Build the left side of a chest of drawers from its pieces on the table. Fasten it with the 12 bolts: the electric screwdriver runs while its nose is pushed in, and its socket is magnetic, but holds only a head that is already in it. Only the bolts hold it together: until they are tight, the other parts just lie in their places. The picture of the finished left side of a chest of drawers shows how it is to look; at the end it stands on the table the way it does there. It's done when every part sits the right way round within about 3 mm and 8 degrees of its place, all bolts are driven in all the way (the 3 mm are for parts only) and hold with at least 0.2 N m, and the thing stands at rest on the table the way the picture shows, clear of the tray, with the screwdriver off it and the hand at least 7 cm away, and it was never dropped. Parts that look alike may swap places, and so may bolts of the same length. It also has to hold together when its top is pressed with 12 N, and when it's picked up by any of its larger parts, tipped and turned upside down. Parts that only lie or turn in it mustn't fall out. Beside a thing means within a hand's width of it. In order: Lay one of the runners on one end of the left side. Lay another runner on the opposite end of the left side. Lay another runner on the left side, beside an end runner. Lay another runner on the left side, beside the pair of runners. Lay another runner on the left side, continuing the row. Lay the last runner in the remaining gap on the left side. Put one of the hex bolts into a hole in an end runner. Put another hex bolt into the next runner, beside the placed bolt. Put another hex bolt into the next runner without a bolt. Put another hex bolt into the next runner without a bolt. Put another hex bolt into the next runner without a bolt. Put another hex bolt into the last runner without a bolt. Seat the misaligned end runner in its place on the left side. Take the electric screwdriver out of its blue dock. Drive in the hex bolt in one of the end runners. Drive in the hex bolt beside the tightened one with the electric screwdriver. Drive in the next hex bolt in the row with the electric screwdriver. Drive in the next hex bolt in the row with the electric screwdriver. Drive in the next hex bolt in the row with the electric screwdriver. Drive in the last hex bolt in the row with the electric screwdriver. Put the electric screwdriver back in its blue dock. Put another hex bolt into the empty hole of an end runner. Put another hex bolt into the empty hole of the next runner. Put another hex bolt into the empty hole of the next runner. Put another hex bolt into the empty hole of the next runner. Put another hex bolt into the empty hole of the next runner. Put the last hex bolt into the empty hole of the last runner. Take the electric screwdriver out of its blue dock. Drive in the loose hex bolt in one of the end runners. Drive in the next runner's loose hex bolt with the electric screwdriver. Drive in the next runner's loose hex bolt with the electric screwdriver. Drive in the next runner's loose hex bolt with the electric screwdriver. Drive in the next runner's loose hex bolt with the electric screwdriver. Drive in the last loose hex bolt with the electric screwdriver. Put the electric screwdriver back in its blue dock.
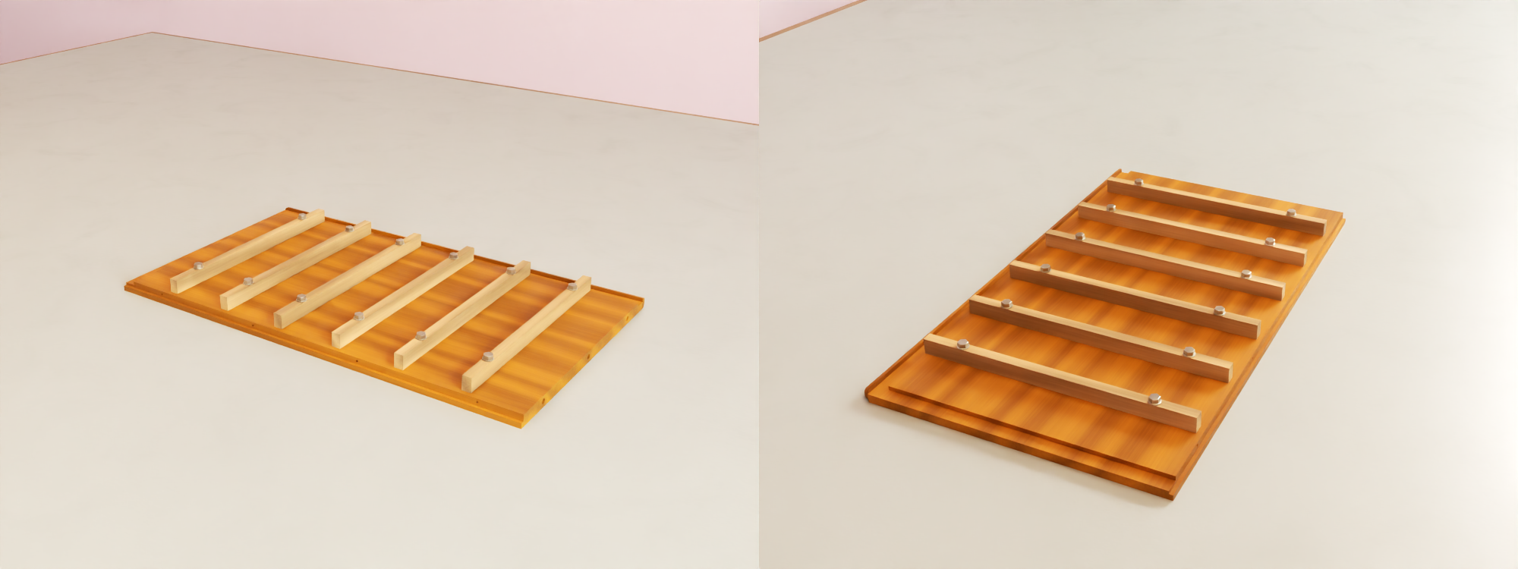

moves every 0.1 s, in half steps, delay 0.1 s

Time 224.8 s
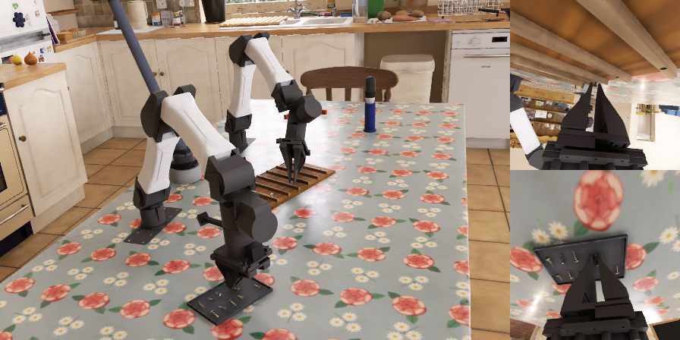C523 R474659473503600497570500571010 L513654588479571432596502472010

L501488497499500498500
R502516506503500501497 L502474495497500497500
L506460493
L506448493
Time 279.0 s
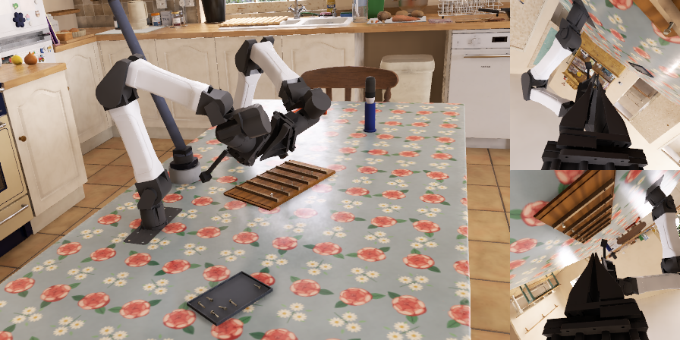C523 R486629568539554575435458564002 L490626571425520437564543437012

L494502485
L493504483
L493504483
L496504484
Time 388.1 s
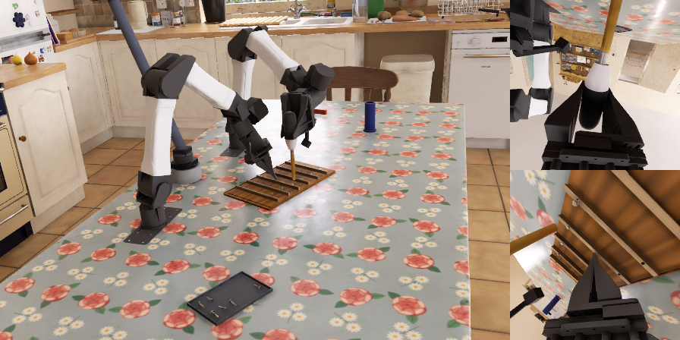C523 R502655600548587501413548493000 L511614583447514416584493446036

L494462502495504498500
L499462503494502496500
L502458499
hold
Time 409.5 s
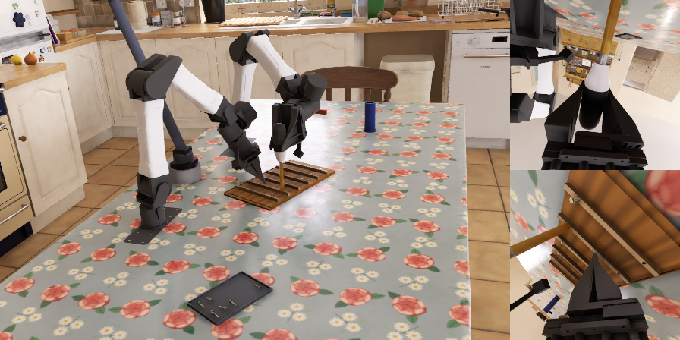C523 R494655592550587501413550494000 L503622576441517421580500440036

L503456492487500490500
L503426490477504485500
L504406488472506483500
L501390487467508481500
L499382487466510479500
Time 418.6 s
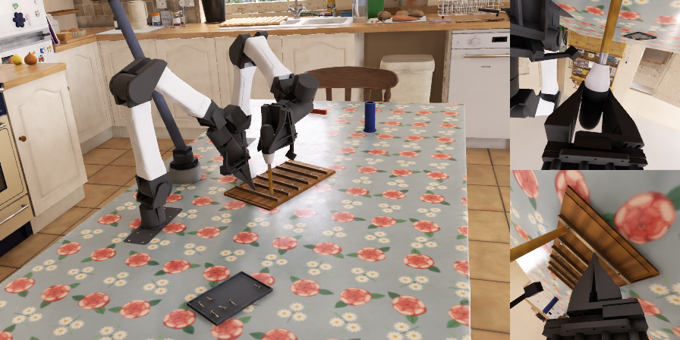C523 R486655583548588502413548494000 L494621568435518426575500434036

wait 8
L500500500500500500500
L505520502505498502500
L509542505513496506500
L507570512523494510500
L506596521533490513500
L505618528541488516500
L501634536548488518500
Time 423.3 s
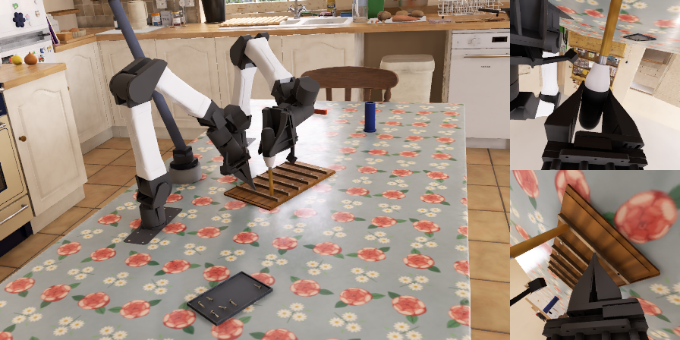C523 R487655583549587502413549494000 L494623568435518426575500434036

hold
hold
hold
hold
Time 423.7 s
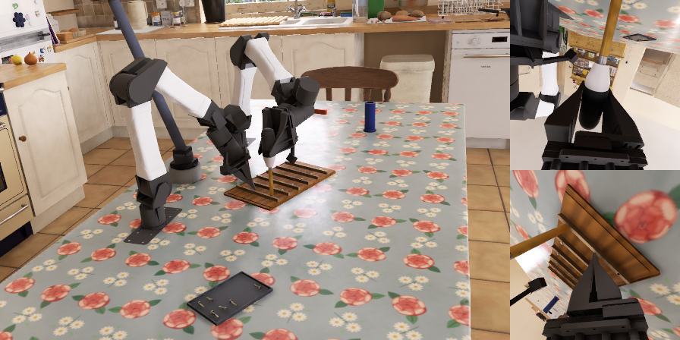C523 R487655583549587502413549494000 L494623568435518426575500434036

L497638542
hold
L499638541
hold
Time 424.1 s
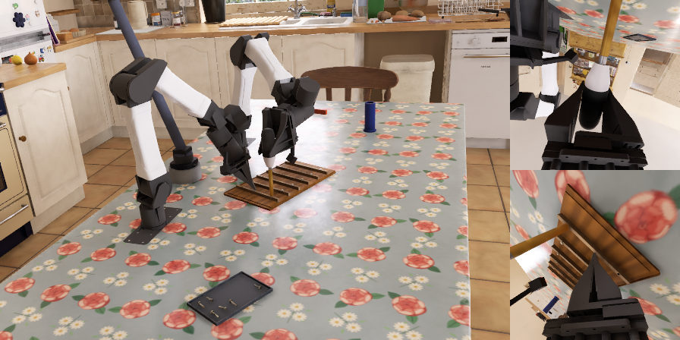C523 R487655583549587502413549494000 L494623568435518426575500434036

hold
L498638539
hold
L499638541
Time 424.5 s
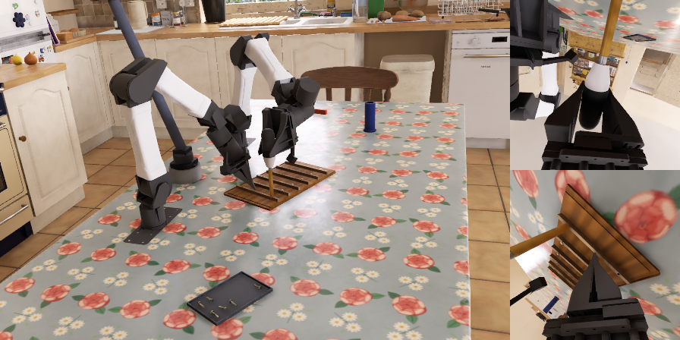C523 R487655583549587502413549494000 L494623568435518426575500434036

hold
hold
hold
hold
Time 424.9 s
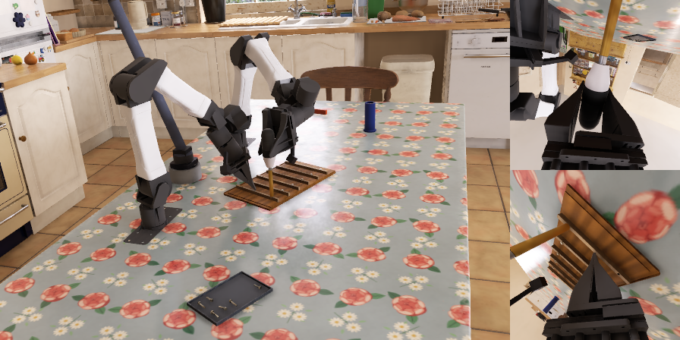C523 R487655583549587502413549494000 L494623568435518426575500434036

hold
L497638542
hold
L499638541
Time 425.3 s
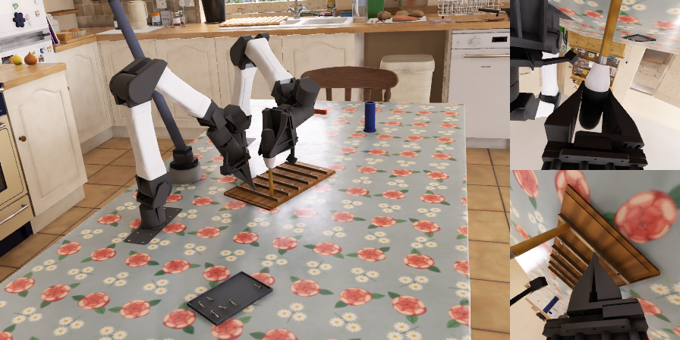C523 R487655583549587502413549494000 L494624568435518426575500434036

hold
hold
hold
L496638540
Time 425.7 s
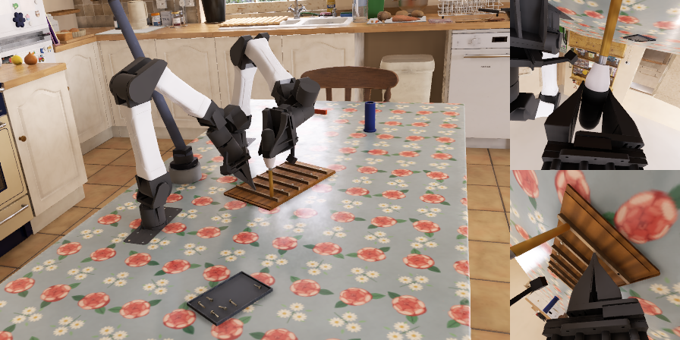C523 R487655583549587502413549494000 L494624568435518426575500434036

hold
L499640541
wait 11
L498638539
L501614530542488514500
L504582520532490509500
L505556513522492506500
L505528507514494503500
L503504503506496500500
L506484500498498494500
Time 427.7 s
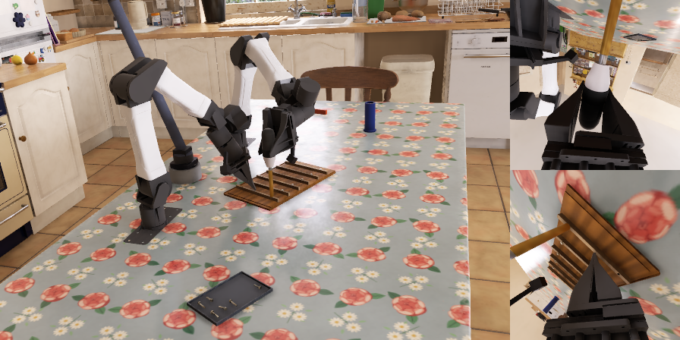C523 R487655583549587502413549494000 L495623568434517426575500433036

L502454493486502491500
L505422490476504488500
L502398488468506485500
L497380488463508482500
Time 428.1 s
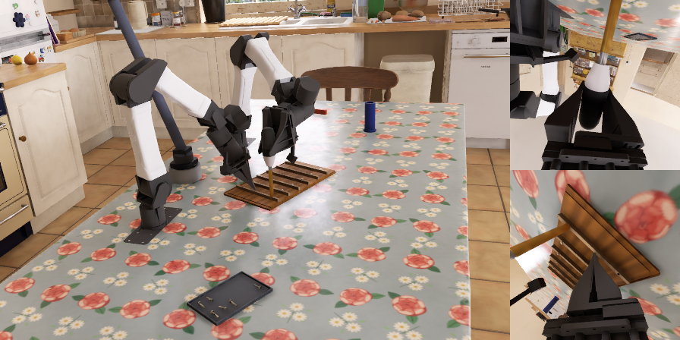C523 R487655583549587502413549494000 L494622568434517427574500433036

L501372491463508482500
L498370490
L497376493467508483500
L501394497473506487500
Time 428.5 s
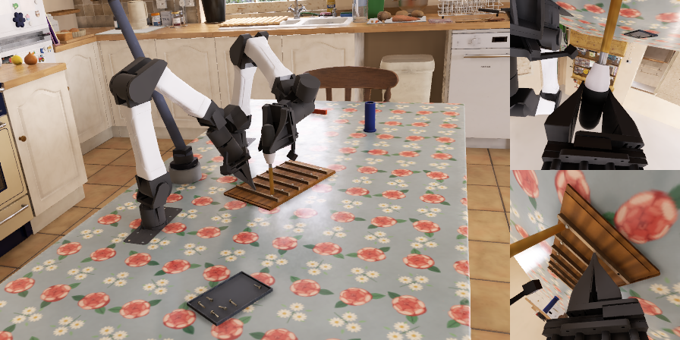C523 R487655583549587502413549494000 L495617567434516426574496433036

L496428501484504493500
L493450505490504497500
L495450504490504495500
hold
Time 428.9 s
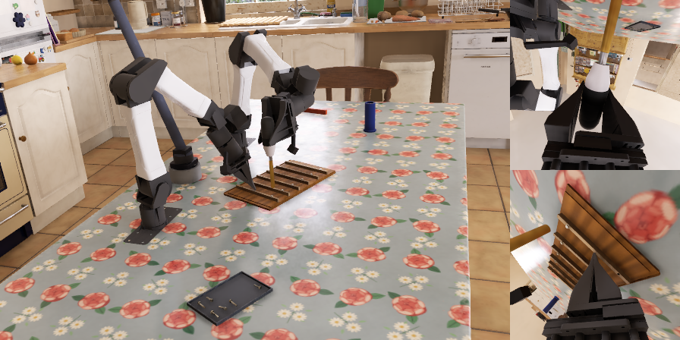C523 R487655583549587502413549494000 L495615567434517426574497433036

hold
L500440496
hold
L503440497482502492500
hold
hold
hold
L500442496
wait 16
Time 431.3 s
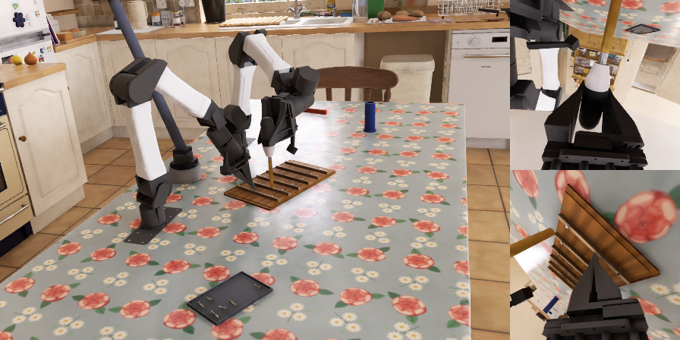C523 R487655583549587502413549494000 L495615568434517427574498433036

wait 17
R417570475 L503442497
R424566476492500540500 L510432498482500492500
R434558479492500535500 L523420499484496491500
R450546481493500526500 L550412506484488491500
R467532487496500517500 L577410515484480491500
R485508495497500508500 L601416527485474489500
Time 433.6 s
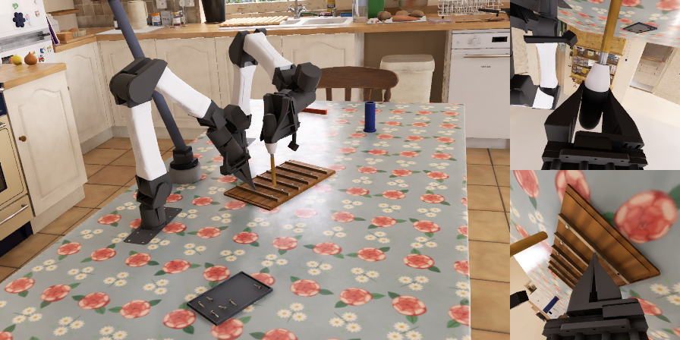C523 R487655583549587502413549494000 L499612568438517424578499437036

R498484501500502500500 L616422534485472489500
R507468497502504499500 L621426538485470489500
R515454494506508498530 L618426544485470489500
R528454485508516499500 L614424550486470486500
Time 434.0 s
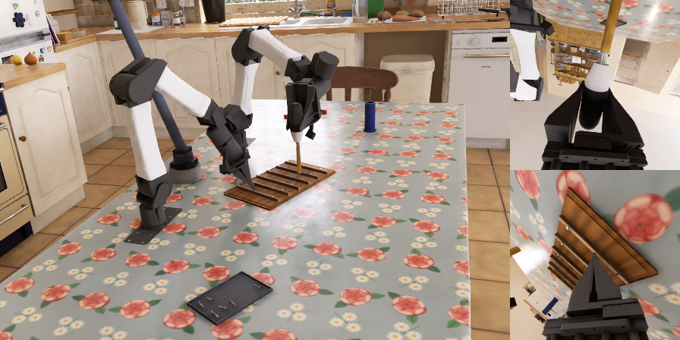C523 R486653582548588500412547494000 L520608575454518413588499453036

R537464468507526502500 L612422555486470486500
R544478453506534504500 L610420562486468486500
R543490446506538509500 L606420568486468486500
R542496438506540510500 L606418572487468484500
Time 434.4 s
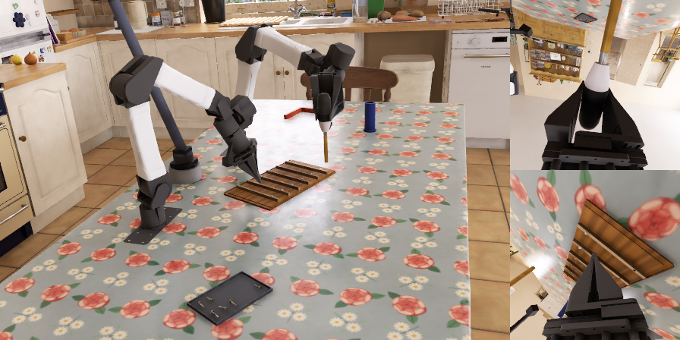C523 R493647576547588496412547510023 L540605585473518405596499473036

R538494433506540510500 L602418574486470482500
R535492430507542508500 L598420580488470481500
R532494429507542508500 L593420584489470483500
R530496424507542508500 L589418590489468483500
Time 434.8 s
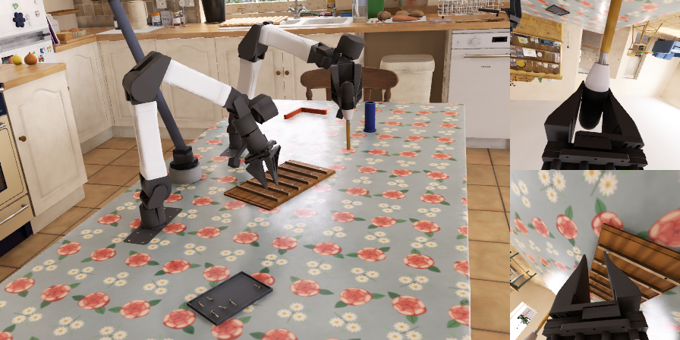C523 R500646564540591488416541534030 L559602599494518402600498493036

R527496421507542508500 L586416593491468482500
R522496418509542507500 L581416597490468480500
R517496418509542507500 L576418601492468480500
R514498415509542507500 L570418606492468480500
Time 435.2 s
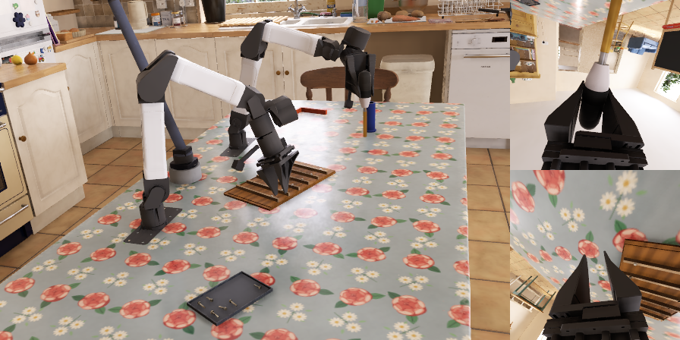C523 R505645549532593483426536557030 L574599616514518403599499515036

R510498412509542505500 L567416609492468480500
R505500410509542505500 L562414613494468479500
R503500409509542505500 L557414613495468476500
R500500408510542505500 L550414616495468476500
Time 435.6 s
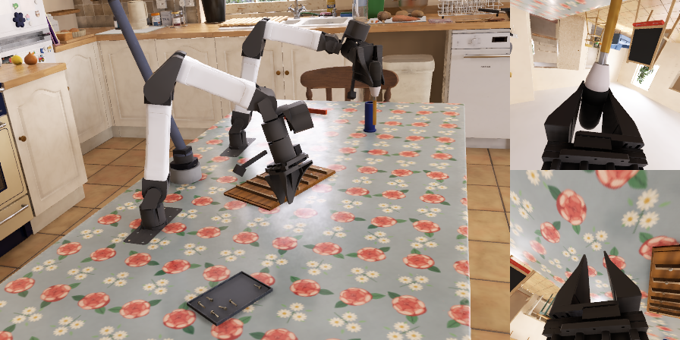C523 R506645532525595481443530576030 L587596636535518408594499535036

R494500408510542505500 L544412616496468478500
R486500409510544505500 L539412620498468477500
R480502411510544505500 L536414623499468477500
R476504411510544505500 L528414626499468477500
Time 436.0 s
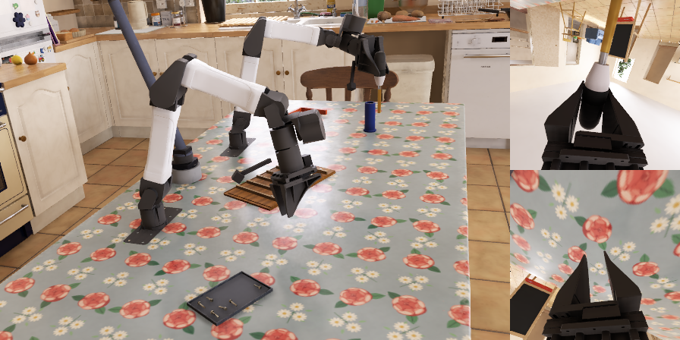C523 R505644515517597481465524590030 L595593658554518417584499554036

R471504410510542503500 L522414627499468477500
R467506410512544502500 L515412625499468477500
R460506410512544502500 L511412625501468476500
R455508414512544502500 L505410627503468475500
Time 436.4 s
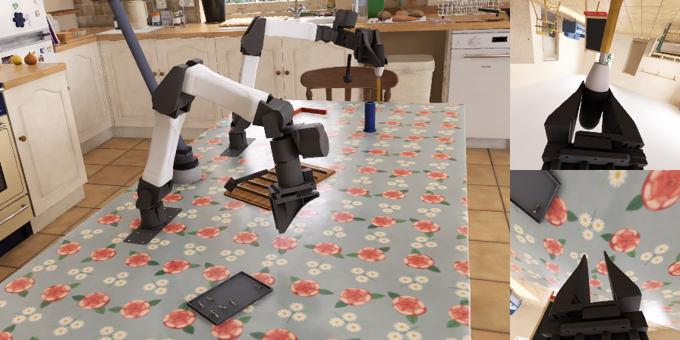C523 R499645498511598483490518598030 L599591681570517430571500571036

R452506416510544503500 L500412627505468474500
R446506418512544502500 L497428613506472476500
R442508419512544502500 L496448588506478476500
R437508422511544500500 L496466555
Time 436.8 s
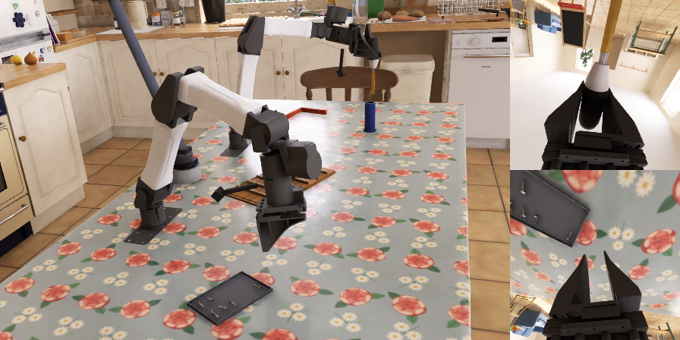C523 R490645482507599487517511598030 L599589703582517445555500583036

R433508423511544500500 L497486531507494480500
R429508429511544500500 L503502514505498485500
R425510435511544500500 L509508505504500488500
R426512443511542500500 L510500505
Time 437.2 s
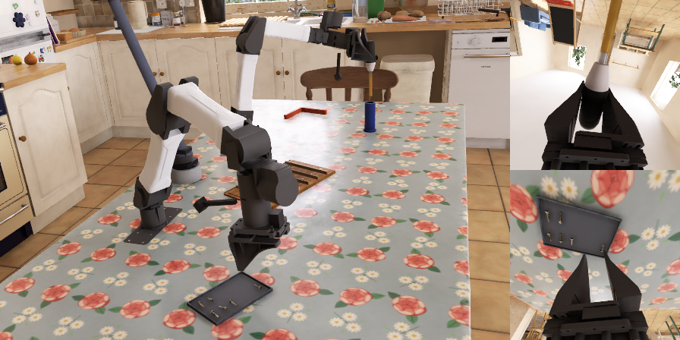C523 R478647468504600492543505590030 L599596708584516449552500586036

R432516452510536498500 L511492506
R449526464508528499500 L510486503
R470536478507520502500
R491538488 L509476507
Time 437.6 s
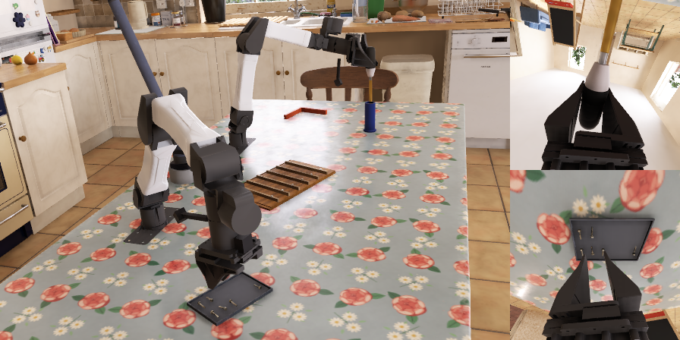C523 R466650459503600497561501579030 L599599708585516449552500586036

R509534494502504499500
R511524496
R509518501502500499500
hold
